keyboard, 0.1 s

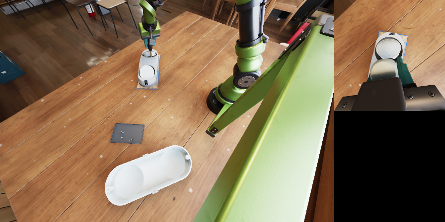R -97 374 636, -15 90 41, 94 0 34, 34. Camera 527, 0 88 47, 100 0 0

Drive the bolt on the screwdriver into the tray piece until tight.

> f1 x34
